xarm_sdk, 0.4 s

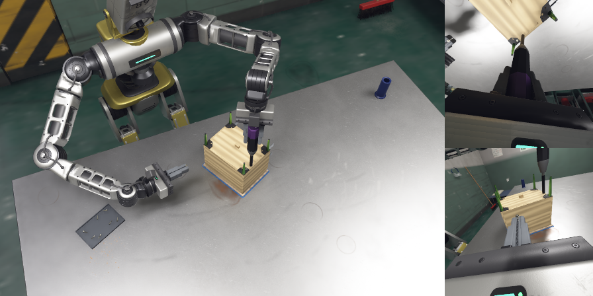R 455 -52 930, -4 99 -13, 100 4 3, 2. L 552 153 1065, 25 -19 -95, 62 78 1, 34. Base. Camera 1176 -326 2148, -49 29 -82, 52 85 -1
right.set_servo_cartesian([455.3, -52.5, 930.0, 168.4, -82.7, 104.1])
right.set_gripper_position(13)
left.set_servo_cartesian([552.4, 153.4, 1065.2, 179.6, 18.0, 141.6])
left.set_gripper_position(260)
base.move(0.0, 0.0, 0.0)

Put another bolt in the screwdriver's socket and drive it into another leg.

right.set_servo_cartesian([457.1, -18.4, 935.9, 181.0, -85.0, 89.5])
right.set_gripper_position(3)
left.set_servo_cartesian([553.0, 153.9, 1059.1, 179.6, 17.8, 141.6])
left.set_gripper_position(183)
base.move(-0.1, 0.0, 0.0)
